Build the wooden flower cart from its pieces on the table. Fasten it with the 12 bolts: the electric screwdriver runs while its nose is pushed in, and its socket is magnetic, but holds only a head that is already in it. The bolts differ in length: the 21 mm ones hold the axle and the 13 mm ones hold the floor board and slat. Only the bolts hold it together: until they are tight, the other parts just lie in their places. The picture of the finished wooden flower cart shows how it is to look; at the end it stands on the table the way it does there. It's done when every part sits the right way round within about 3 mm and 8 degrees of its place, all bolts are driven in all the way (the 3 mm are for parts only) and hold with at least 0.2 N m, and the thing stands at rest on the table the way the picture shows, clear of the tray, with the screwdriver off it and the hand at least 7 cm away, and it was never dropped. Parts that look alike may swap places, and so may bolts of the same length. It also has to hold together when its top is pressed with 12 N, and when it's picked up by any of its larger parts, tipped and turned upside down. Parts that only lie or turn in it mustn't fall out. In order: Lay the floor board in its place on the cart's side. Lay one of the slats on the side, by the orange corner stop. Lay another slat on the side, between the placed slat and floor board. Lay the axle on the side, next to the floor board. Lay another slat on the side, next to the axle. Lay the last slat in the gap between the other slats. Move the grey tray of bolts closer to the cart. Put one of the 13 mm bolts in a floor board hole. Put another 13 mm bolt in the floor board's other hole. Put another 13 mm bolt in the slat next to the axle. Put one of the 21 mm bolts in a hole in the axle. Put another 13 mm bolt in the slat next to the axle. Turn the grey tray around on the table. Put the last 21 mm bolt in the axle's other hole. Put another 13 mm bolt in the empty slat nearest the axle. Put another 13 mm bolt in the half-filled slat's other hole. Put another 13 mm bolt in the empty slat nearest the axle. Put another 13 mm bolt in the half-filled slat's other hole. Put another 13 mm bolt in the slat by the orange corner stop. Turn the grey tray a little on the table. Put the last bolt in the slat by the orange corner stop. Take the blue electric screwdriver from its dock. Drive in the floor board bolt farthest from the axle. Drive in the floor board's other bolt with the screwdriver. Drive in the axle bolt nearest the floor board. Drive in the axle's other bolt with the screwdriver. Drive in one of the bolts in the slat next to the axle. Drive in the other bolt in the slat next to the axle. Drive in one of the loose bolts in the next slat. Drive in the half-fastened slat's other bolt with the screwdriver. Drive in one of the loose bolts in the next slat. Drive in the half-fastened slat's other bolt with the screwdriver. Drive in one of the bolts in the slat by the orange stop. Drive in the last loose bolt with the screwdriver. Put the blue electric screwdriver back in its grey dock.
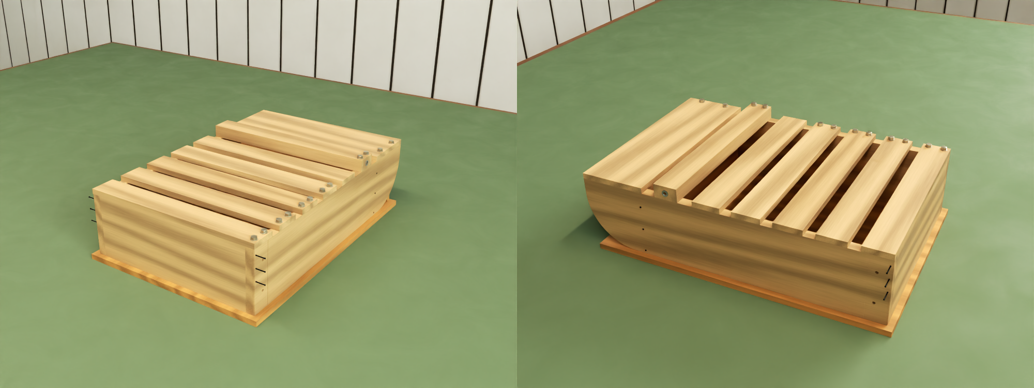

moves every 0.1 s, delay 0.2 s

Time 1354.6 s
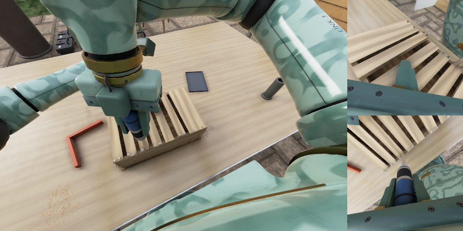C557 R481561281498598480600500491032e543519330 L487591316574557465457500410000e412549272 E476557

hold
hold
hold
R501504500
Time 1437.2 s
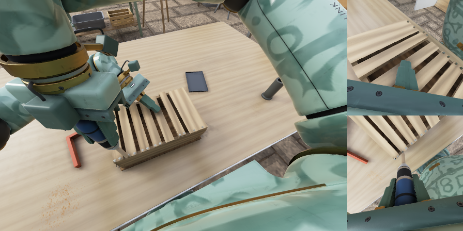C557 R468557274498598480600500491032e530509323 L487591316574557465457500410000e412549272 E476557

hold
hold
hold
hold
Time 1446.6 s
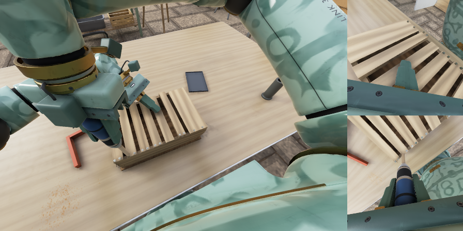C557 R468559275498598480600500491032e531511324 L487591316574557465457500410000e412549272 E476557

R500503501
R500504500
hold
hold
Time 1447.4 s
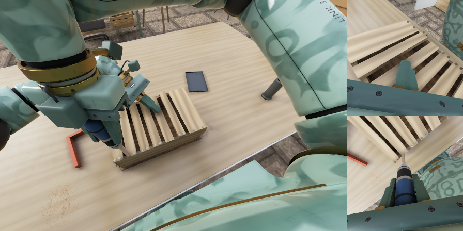C557 R468560275498598479600500491032e531511324 L487591316574557465457500410000e412549272 E476557

hold
R499504501
hold
hold
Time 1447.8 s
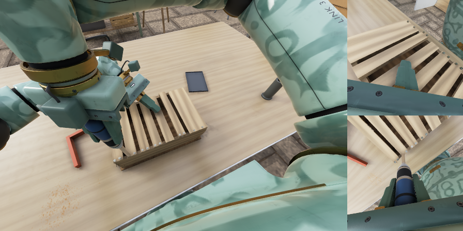C557 R468560275498598479600500491032e531512324 L487591316574557465457500410000e412549272 E476557

R500503501
R500504501
hold
hold
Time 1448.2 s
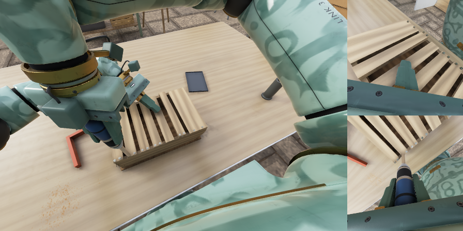C557 R468560275498598479600500491032e531512324 L487591316574557465457500410000e412549272 E476557

hold
R499504500
hold
hold
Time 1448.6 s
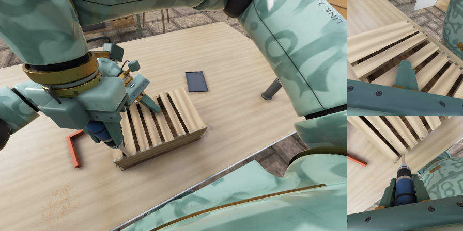C557 R468561275498598479600500491032e531512324 L487591316574557465457500410000e412549272 E476557

R500504501
hold
hold
hold
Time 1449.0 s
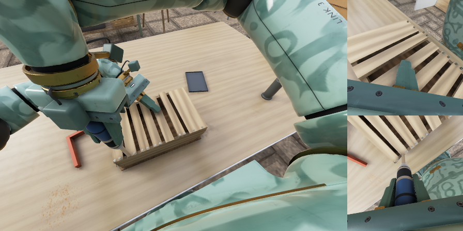C557 R468561275498598479600500491032e531512324 L487591316574557465457500410000e412549272 E476557

hold
R499504501
hold
hold
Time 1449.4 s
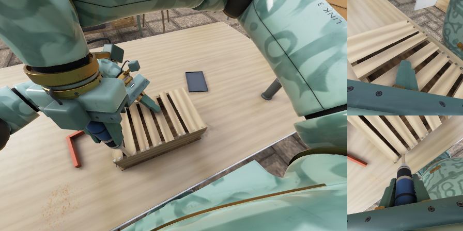C557 R468561275498598479600500491032e531512324 L487591316574557465457500410000e412549272 E476557

R500504501
hold
hold
R499504501
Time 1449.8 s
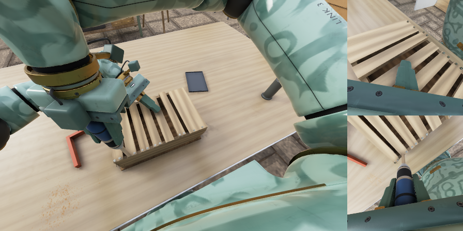C557 R468561275498598479600500491032e531512324 L487591316574557465457500410000e412549272 E476557

hold
hold
R500504501
hold
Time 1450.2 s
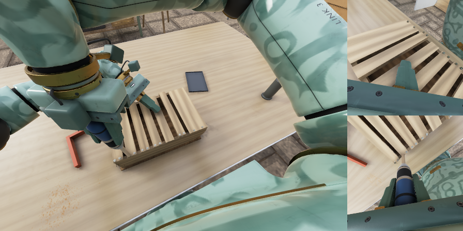C557 R468561275498598479600500491032e531512324 L487591316574557465457500410000e412549272 E476557

hold
R499504501
hold
hold
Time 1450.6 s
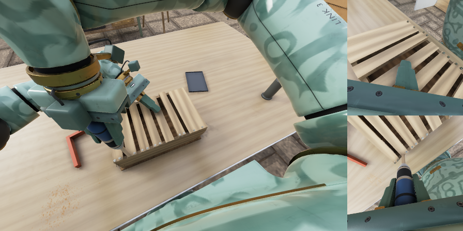C557 R468561275498598479600500491032e531512324 L487591316574557465457500410000e412549272 E476557

R500504501
hold
R499505501
hold
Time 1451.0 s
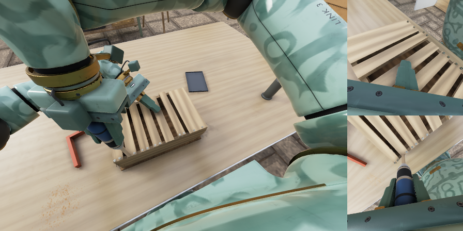C557 R468561275498598479600500492032e531512324 L487591316574557465457500410000e412549272 E476557

hold
hold
hold
hold
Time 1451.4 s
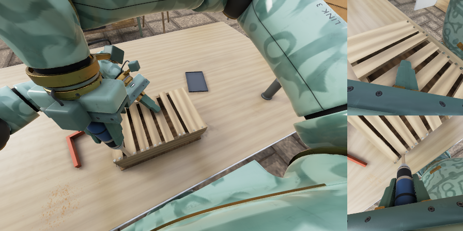C557 R468562275498598479600500492032e530512324 L487591316574557465457500410000e412549272 E476557

Re502494498
Le502500499
hold
hold
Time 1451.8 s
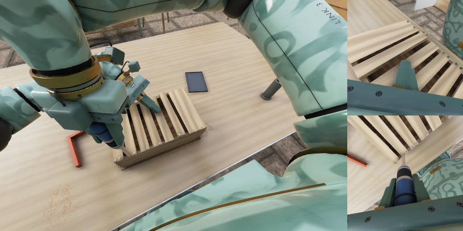C557 R468562276498598479600500491032e531512324 L487592316574557465457500410000e413549272 E476557

hold
R500504500
R500503500
R499500501
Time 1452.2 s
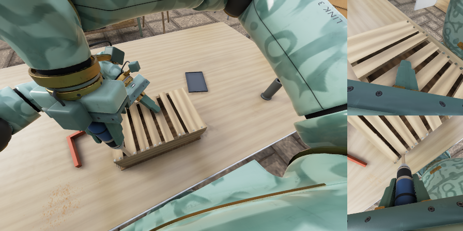C557 R468562276498598479600500491032e531512324 L487592316574557465457500410000e412549272 E476557

R499496501
R500493500
R500491500
R497489499
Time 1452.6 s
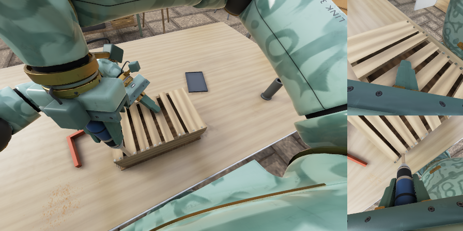C557 R468561276499598479600500491032e531511324 L487592316574557464457500410000e412549272 E476557

R493492496
R490494494
R488496493
R490498494
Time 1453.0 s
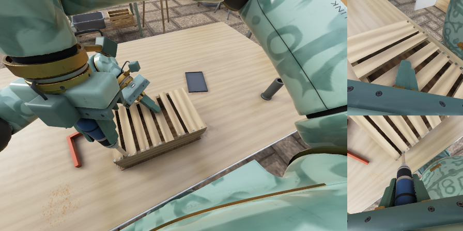C557 R465557274498598480600500491032e528508322 L487592316574557465457500410000e412549272 E476557

R492499495
R495499497
hold
hold
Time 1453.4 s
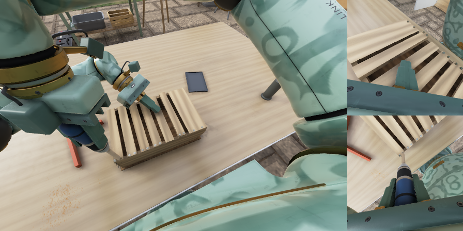C557 R462557272498598480600500491032e525508320 L487592316574557465457500410000e412549272 E476557

hold
hold
hold
hold
hold
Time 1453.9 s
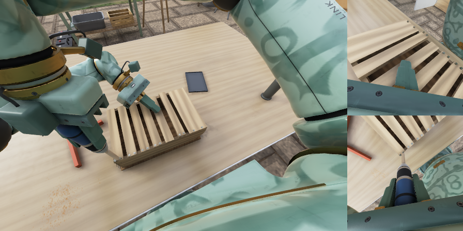C557 R462557272498598480600500491032e525508320 L487592316574557465457500410000e412549272 E476557

hold
hold
hold
hold
hold
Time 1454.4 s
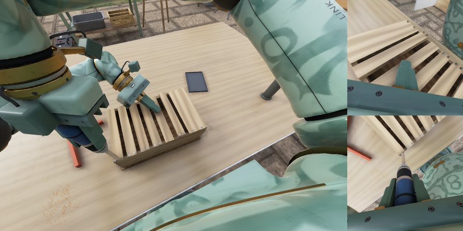C557 R462557272498598480600500491032e525508320 L487592316574557465457500410000e412549272 E476557

hold
hold
hold
hold
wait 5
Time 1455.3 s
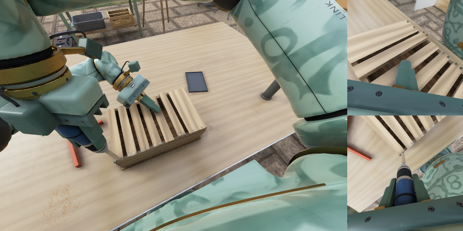C557 R462557272498598480600500491032e525508320 L487592316574557465457500410000e412549272 E476557

hold
hold
hold
hold
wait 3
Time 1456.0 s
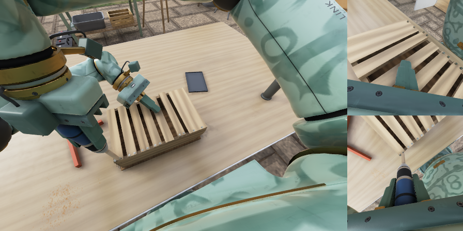C557 R462557272498598480600500491032e525508320 L487592316574557465457500410000e412549272 E476557

hold
hold
hold
hold
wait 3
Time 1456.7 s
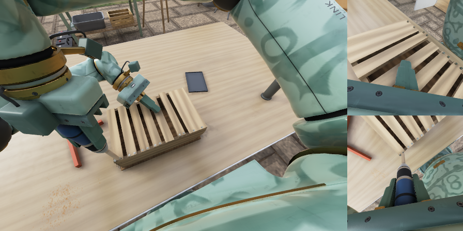C557 R462557272498598480600500491032e525508320 L487592316574557465457500410000e412549272 E476557

hold
hold
hold
hold
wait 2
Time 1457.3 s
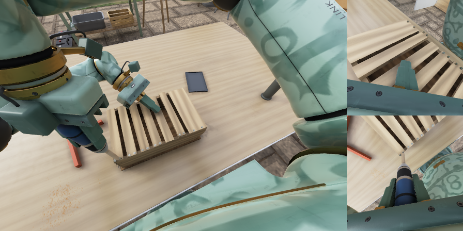C557 R462557272498598480600500491032e525508320 L487592316574557465457500410000e412549272 E476557

hold
hold
hold
hold
hold
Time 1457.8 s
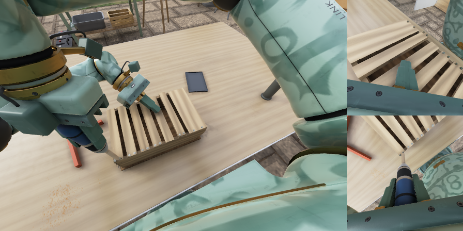C557 R462557272498598480600500491032e525508320 L487592316574557465457500410000e412549272 E476557

hold
hold
hold
hold
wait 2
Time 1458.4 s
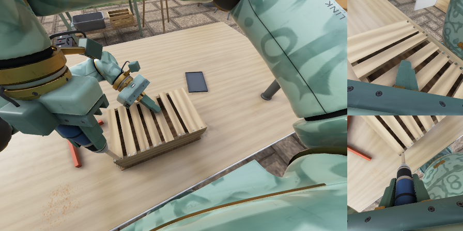C557 R462557272498598480600500491032e525508320 L487592316574557465457500410000e412549272 E476557

hold
hold
hold
hold
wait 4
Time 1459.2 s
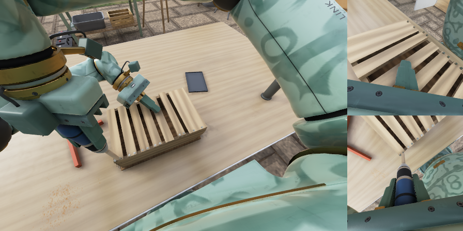C557 R462557272498598480600500491032e525508320 L487592316574557465457500410000e412549272 E476557

hold
hold
hold
hold
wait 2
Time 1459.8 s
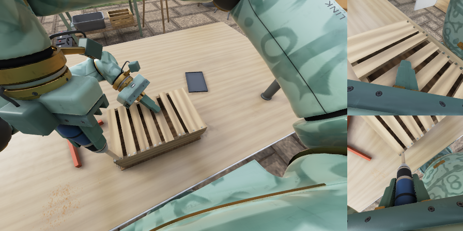C557 R462557272498598480600500491032e525508320 L487592316574557465457500410000e412549272 E476557

hold
hold
hold
hold
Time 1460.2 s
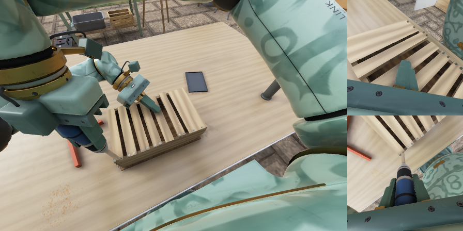C557 R462557272498598480600500491032e525508320 L487592316574557465457500410000e412549272 E476557

hold
hold
hold
hold
hold
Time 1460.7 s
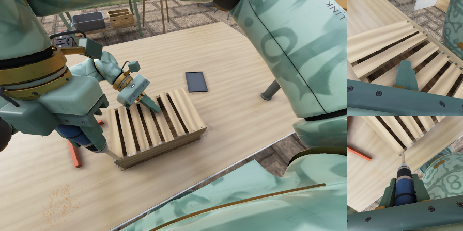C557 R462557272498598480600500491032e525508320 L487592316574557465457500410000e412549272 E476557

hold
hold
hold
hold
hold
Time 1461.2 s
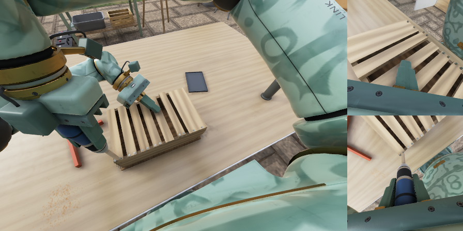C557 R462557272498598480600500491032e525508320 L487592316574557465457500410000e412549272 E476557

hold
hold
hold
hold
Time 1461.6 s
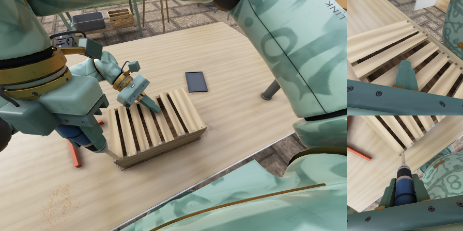C557 R462557272498598480600500491032e525508320 L487592316574557465457500410000e412549272 E476557

hold
hold
hold
hold
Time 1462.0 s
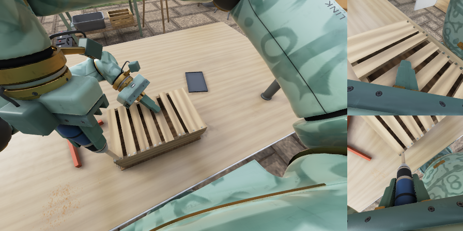C557 R462557272498598480600500491032e525508320 L487592316574557465457500410000e412549272 E476557

hold
hold
hold
hold
hold
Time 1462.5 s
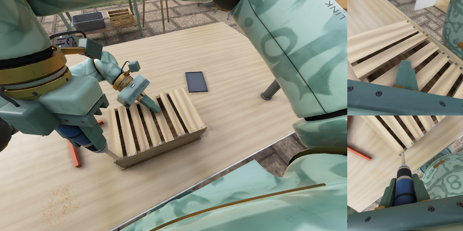C557 R462557272498598480600500491032e525508320 L487592316574557465457500410000e412549272 E476557

hold
hold
hold
hold
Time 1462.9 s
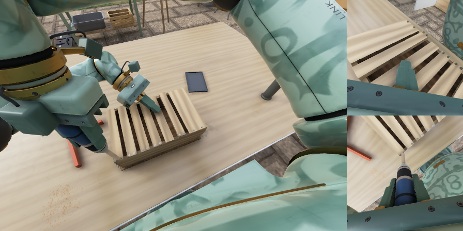C557 R462557272498598480600500491032e525508320 L487592316574557465457500410000e412549272 E476557

hold
R500500501
R501501502
R501502502
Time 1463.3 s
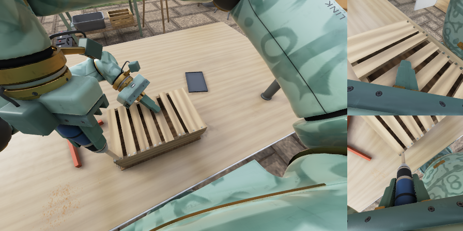C557 R462557272498598480600500491032e525508320 L487592316574557465457500410000e412549272 E476557

R501502502
R501503502
R501503501
R500502501
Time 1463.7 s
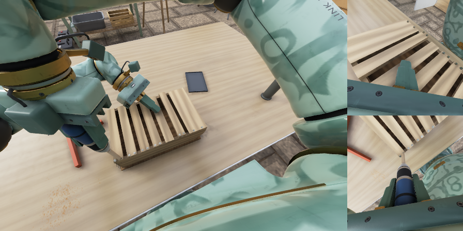C557 R462559273498598480600500491032e525509321 L487592316574557465457500410000e412549272 E476557

R499502501
hold
R500501500
hold
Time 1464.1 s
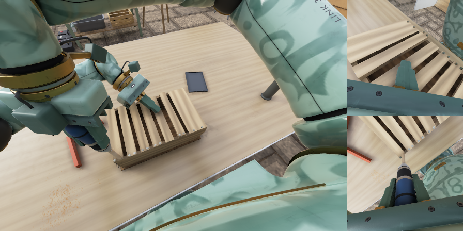C557 R462560273499598480600500491032e525510321 L487592316574557464457500410000e412549272 E476557

R500500501
hold
hold
hold
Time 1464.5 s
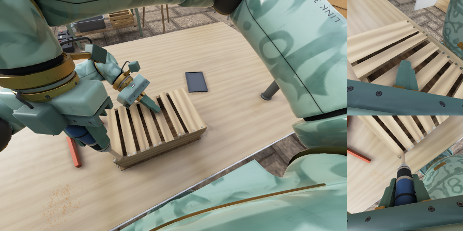C557 R462560273499598479600500491032e525510321 L487592316574557465457500410000e412549272 E476557

hold
hold
hold
hold
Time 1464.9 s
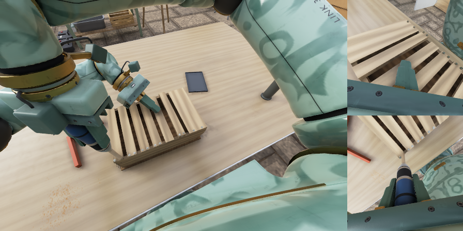C557 R462560273499598479600500491032e525510321 L487592316574557465457500410000e412549272 E476557

hold
hold
hold
hold
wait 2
